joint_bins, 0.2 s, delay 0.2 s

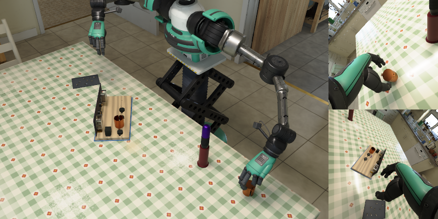R joints 60 76 -41 127 95 -68 -8, 421 -191 238, 0 0 -100, 58 82 0, 53, tips 15 13 125, 24 81 125, 6 81 126, -10 40 66, -21 39 59. L joints 130 117 -122 67 108 -57 -54, 281 730 69, 0 0 -100, -100 -3 0, 59, tips 15 -10 124, 24 -84 125, 6 -85 125, -10 -40 65, -21 -39 59. Torso joints 231. Base. Camera 989 1219 1069, -43 -64 -63, -83 56 -1

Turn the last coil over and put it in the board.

128 128 128 128 128 128 128 141 128 128 128 128 128 128 128 128 128 128 128 128 128 128 128 128 128 128 128 128 128 128 160 128 128 128 128 128 128 128 128 128 128 128 128 128 128 128 128 128 128 128
